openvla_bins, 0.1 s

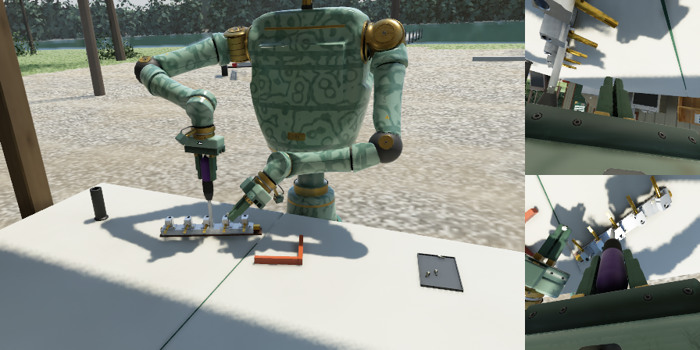R -165 2 1197, 3 94 34, -91 -11 39, 33. L -88 118 1161, -71 71 -1, 33 32 -89, 3. Base. Camera 618, -4 -93 -35

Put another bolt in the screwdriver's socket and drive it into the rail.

128 120 125 128 128 128 0 128 128 128 128 128 128 0 128 128 128
